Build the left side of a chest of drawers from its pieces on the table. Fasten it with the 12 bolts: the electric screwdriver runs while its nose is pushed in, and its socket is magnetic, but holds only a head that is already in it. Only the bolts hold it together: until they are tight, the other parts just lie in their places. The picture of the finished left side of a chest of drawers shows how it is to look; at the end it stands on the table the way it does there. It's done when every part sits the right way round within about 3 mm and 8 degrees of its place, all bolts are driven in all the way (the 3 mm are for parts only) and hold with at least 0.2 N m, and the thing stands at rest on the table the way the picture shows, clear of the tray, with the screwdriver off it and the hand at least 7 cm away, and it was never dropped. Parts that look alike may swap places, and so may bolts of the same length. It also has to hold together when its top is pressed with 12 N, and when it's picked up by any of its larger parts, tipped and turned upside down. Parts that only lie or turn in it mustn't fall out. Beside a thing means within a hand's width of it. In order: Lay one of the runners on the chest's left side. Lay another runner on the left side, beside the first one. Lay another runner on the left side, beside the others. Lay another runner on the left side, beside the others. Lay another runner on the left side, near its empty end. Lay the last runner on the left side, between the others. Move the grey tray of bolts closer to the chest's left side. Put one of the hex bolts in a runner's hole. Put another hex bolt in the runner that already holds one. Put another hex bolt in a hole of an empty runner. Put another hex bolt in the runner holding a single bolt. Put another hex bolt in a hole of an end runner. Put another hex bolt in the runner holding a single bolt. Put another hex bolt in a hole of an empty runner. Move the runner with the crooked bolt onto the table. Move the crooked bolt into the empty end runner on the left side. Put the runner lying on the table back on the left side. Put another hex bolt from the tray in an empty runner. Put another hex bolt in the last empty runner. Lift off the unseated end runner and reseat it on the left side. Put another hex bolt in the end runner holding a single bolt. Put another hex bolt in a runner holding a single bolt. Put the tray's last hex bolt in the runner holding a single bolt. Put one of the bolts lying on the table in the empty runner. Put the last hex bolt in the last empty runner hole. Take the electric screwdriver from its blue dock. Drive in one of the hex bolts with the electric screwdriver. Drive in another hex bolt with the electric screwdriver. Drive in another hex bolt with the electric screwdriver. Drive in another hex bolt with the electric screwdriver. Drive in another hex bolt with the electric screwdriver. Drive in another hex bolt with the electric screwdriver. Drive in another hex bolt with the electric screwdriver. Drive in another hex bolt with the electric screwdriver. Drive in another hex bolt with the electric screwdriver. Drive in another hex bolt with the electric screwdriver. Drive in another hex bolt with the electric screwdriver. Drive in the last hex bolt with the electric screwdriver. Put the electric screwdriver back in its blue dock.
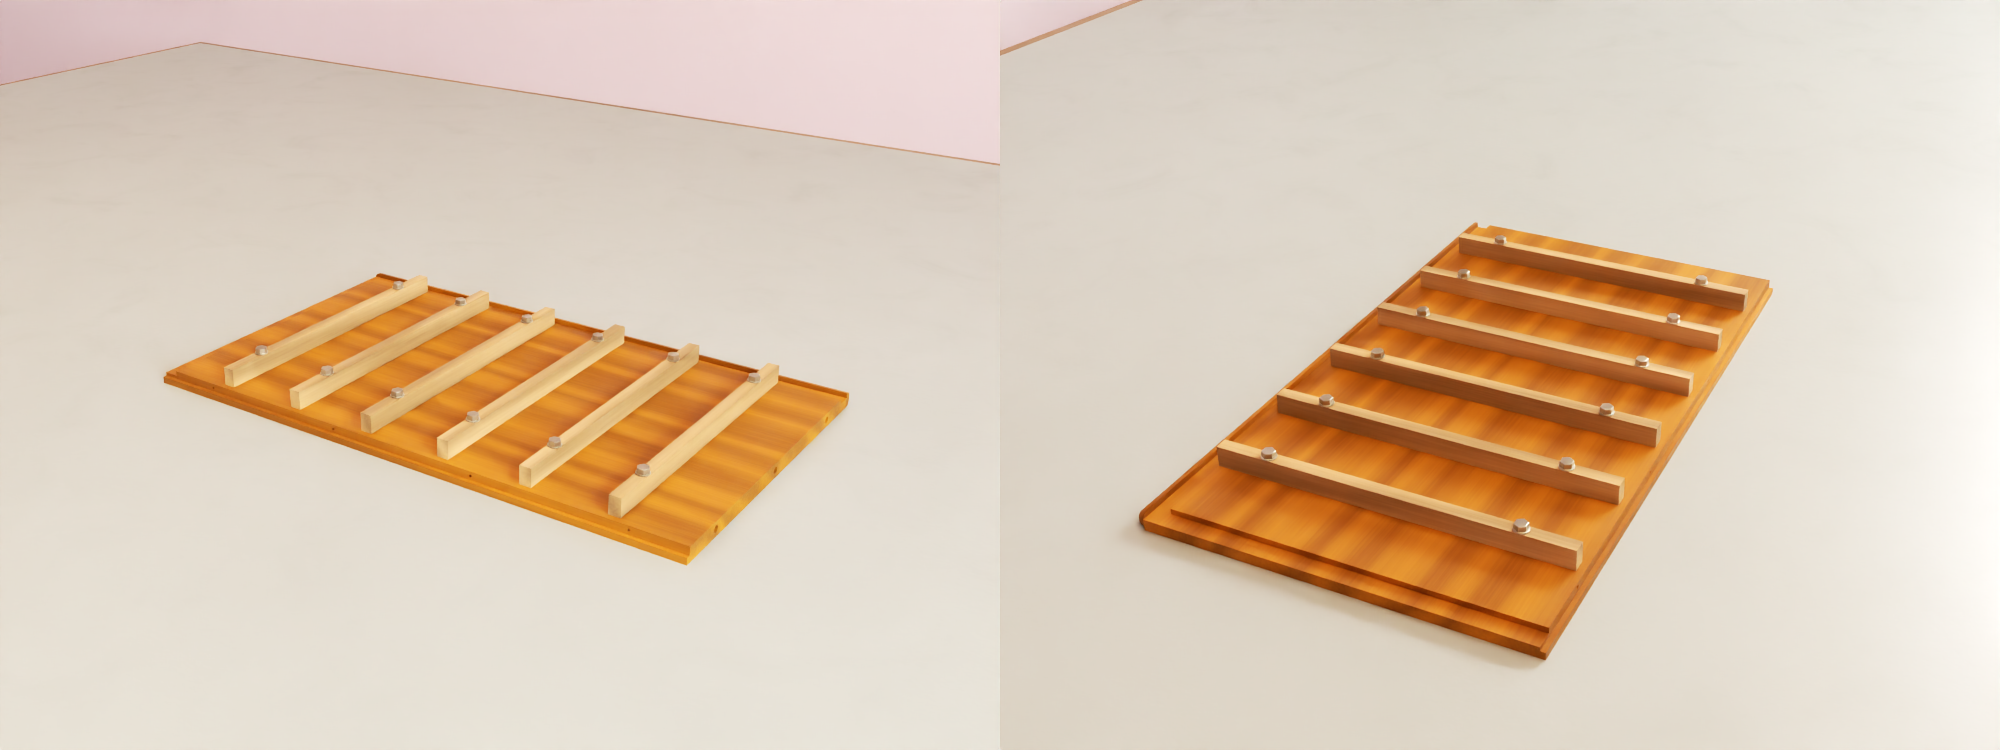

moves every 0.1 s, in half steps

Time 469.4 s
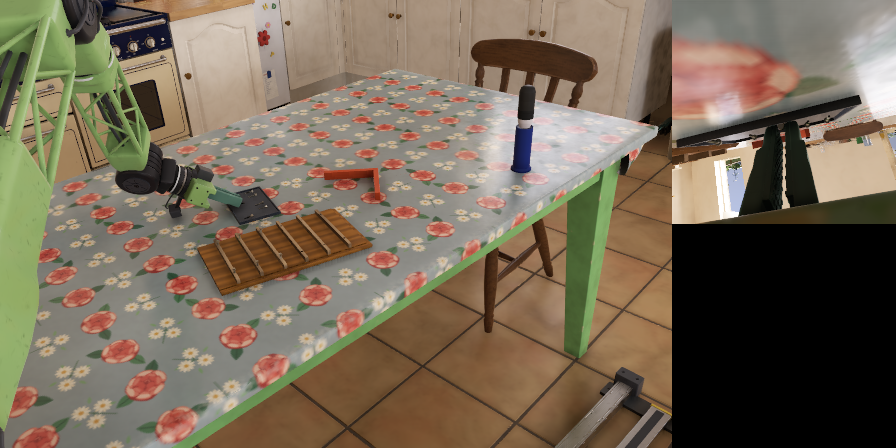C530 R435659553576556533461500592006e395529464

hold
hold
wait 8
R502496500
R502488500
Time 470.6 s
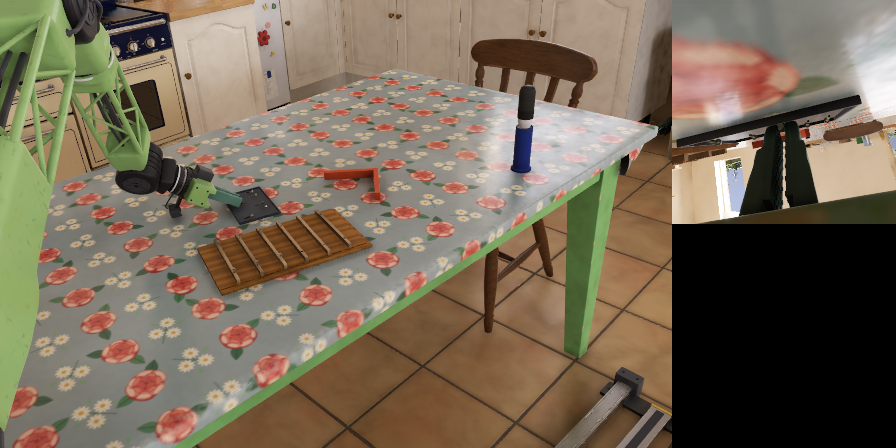C530 R435658553576556533461500592006e395529464

R502476498
R502466498498500502500
R505464495497500507500
R509464493496502511500
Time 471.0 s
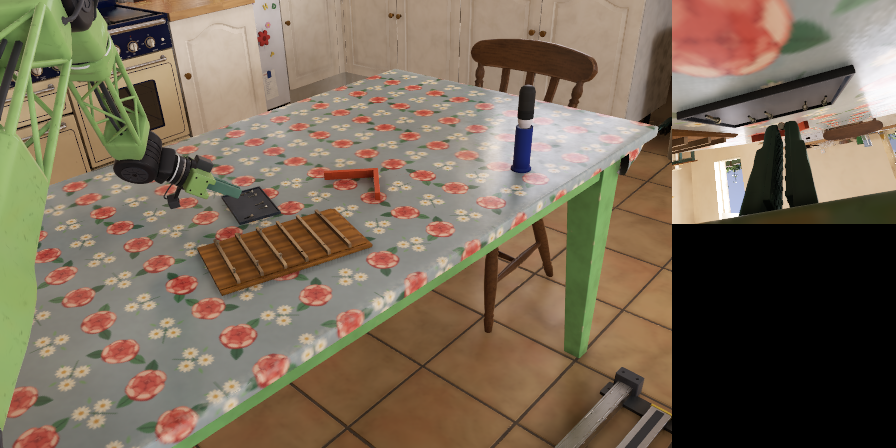C530 R435652552575558532460500592006e397523461

R514474486493502519500
R519488479488502528500
R522496474485502533500
R523500468483502535500
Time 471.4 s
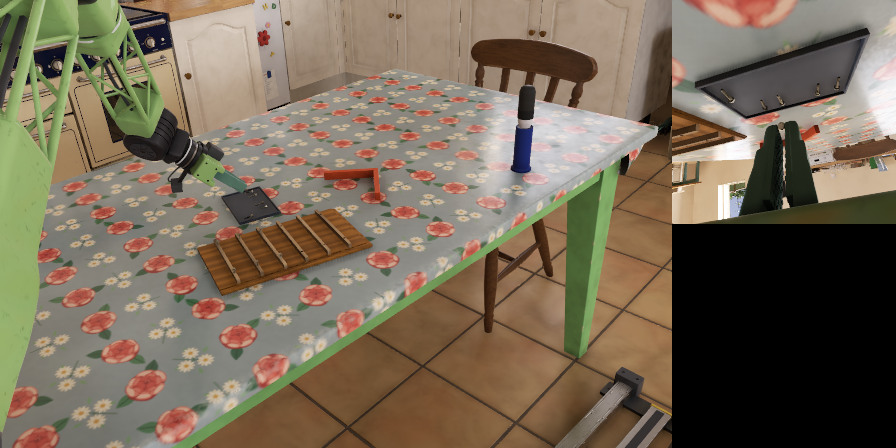C530 R439649548564572526462500592006e404514457

R523500464484504537500
R523500464484504537500
R521502468484504537500
R521502468484504537500
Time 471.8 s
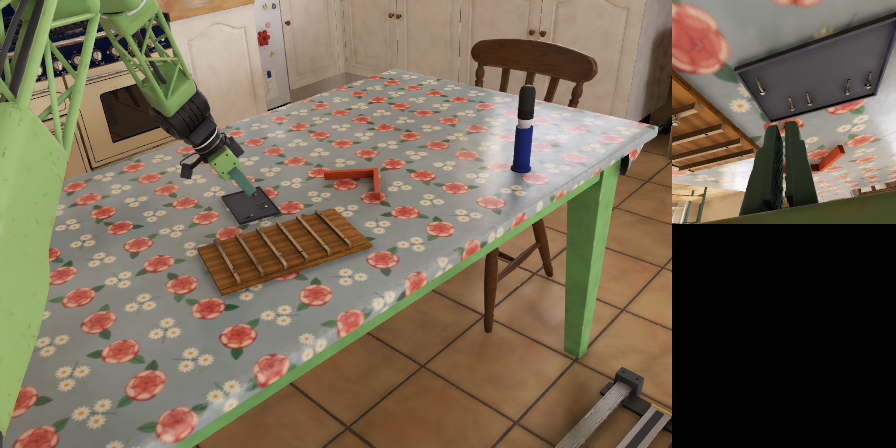C530 R443649542546587517464501593005e416507452

R523502468484504539500
R523500466486502539500
R523500466486502537500
R523500466484504537500
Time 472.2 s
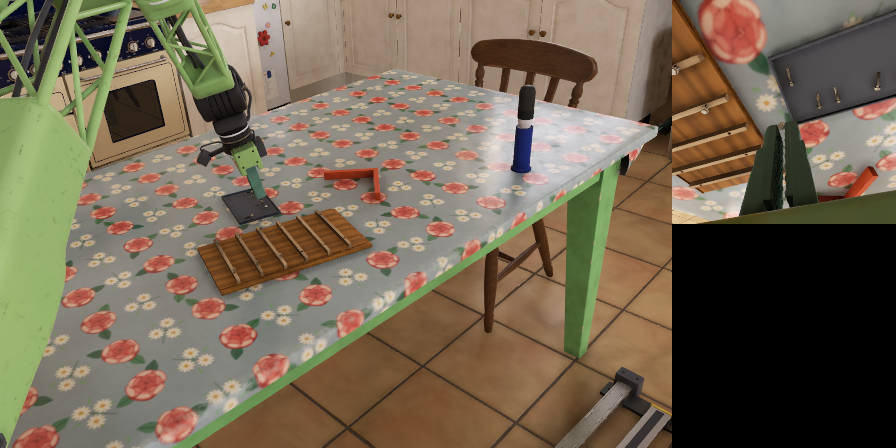C530 R448649535521598506465502594005e429504450

R523500466482504537500
R523500466484502537500
R521500466484502539500
R521498464484504539500
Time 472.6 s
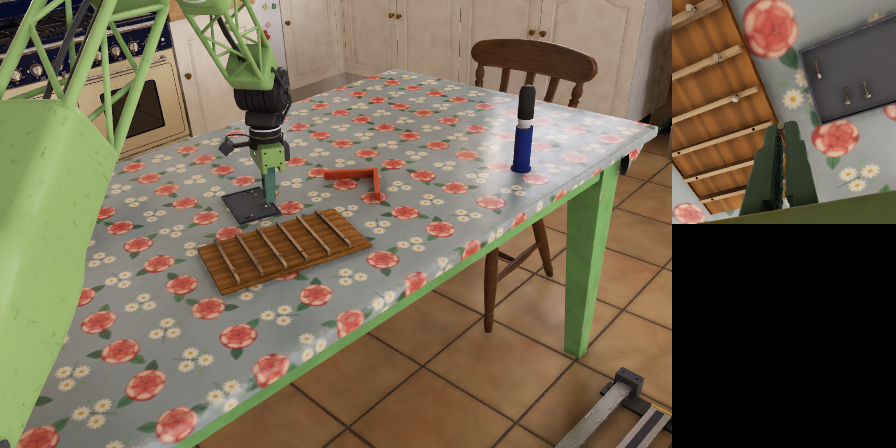C530 R453649528495600494467504594006e443506449

R523498464484504537500
R521502464483502535500
R518508471485502533500
R513514478488502526500
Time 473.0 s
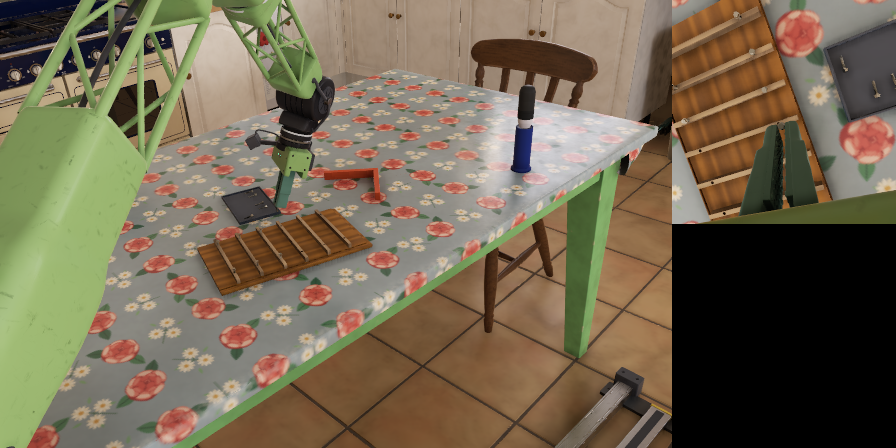C530 R458649520467593483468506594006e455511449

R508518485493502517500
R503522491495500509500
R499518496
R498514498
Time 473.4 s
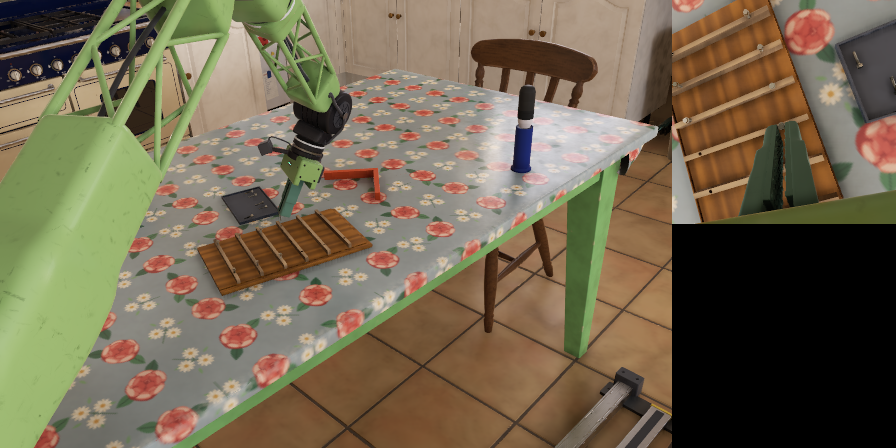C530 R459653518459589480468507594006e460516451

R498510498
R500506500
hold
hold
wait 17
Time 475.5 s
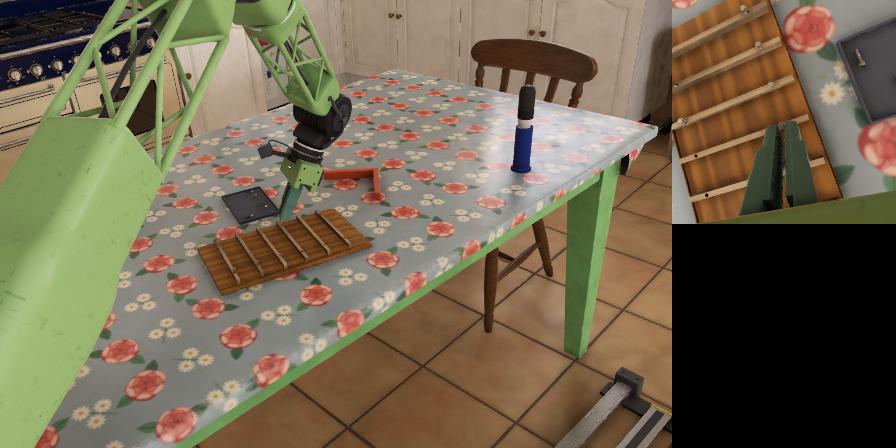C530 R458654518459589480468507594006e460517451

R500504500
R500506500
R500508500
R500508500
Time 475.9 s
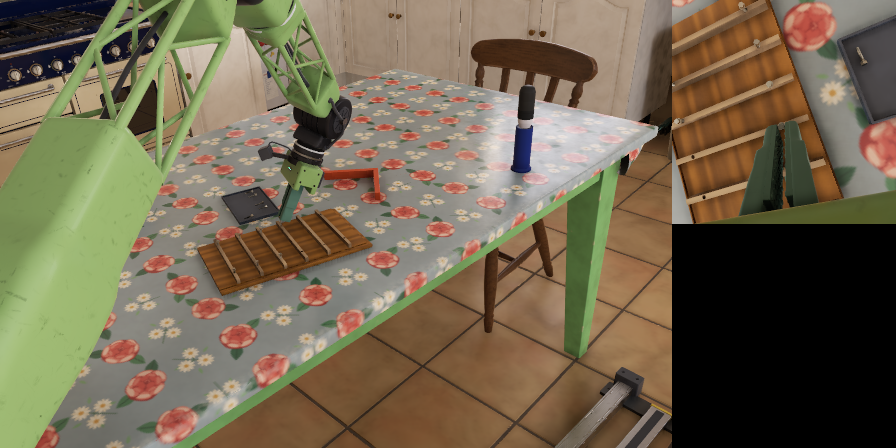C530 R458655518459589480468507594006e460518452

R500508500
R500506500
R500506500
R500506500
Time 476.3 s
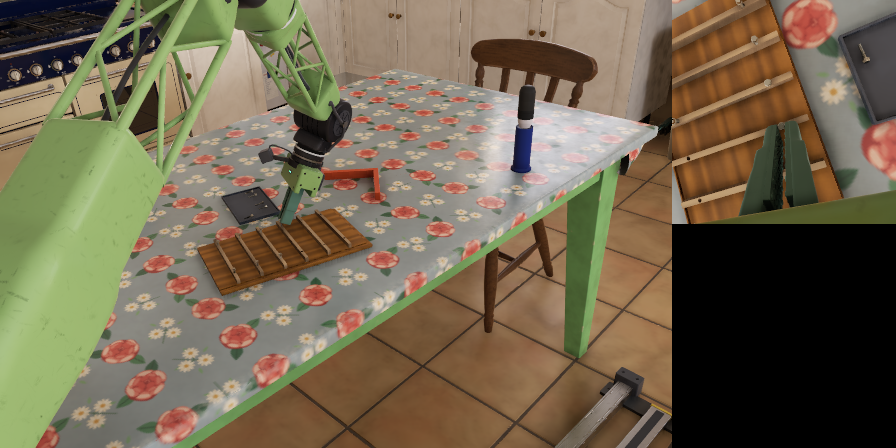C530 R458657518459589480468507594006e460519452

R500508500
R500506500
R500508500
R500508500
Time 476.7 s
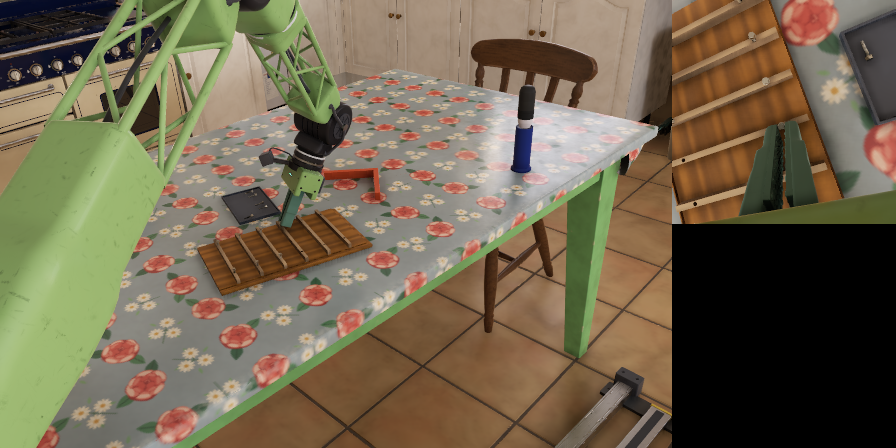C530 R458658518459589480468507594006e460520453

R500508500
R500512500
hold
hold
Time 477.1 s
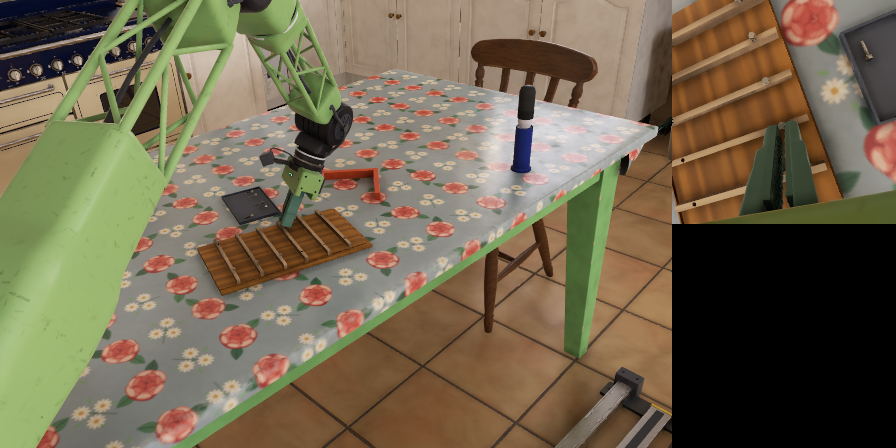C530 R458658518459589479467507594006e460520453

R500510500
R500510502
hold
R500508500
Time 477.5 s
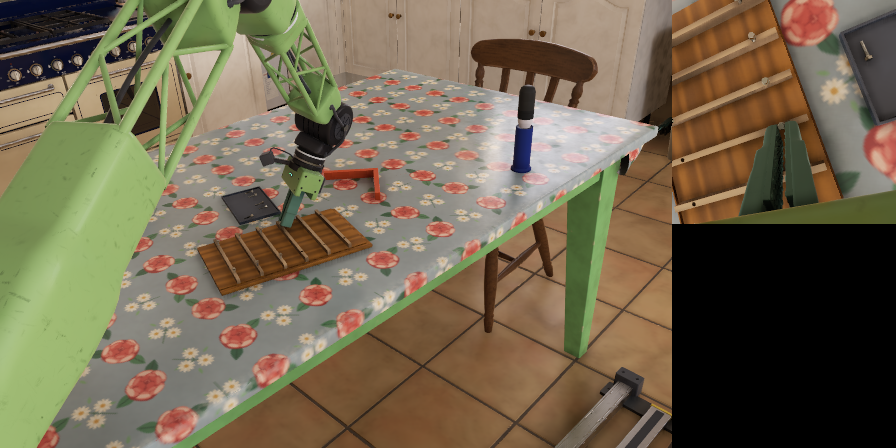C530 R458658518459589479467507594006e460520453

hold
hold
hold
hold
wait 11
